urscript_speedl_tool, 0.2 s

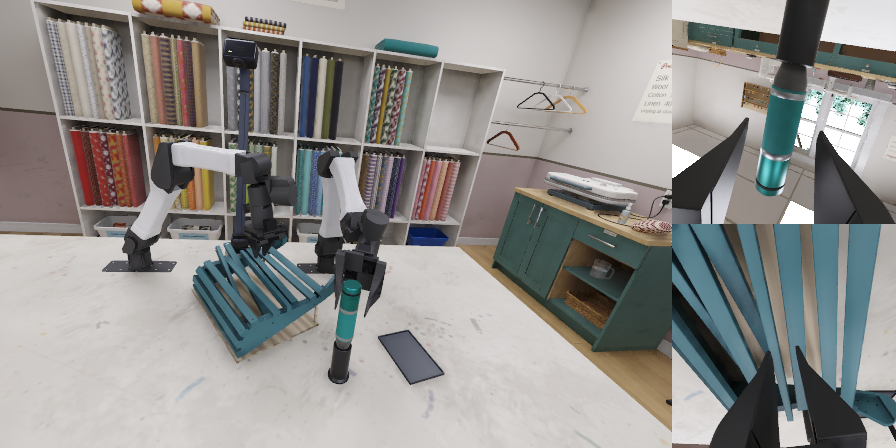R -172 414 755, 15 98 -11, 76 -4 65, 22. L 76 410 540, -25 21 -94, 97 0 -26, 62. Camera 556, 4 37 93, 99 -11 0

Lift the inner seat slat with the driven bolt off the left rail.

speedl(in_tool([-0.127, -0.059, 0.045, 0.08, -0.17, 0.25]), a=5) # right
rq_move(180) # right
speedl(in_tool([0.000, 0.000, 0.000, 0.00, 0.00, 0.00]), a=5) # left
rq_move(44) # left
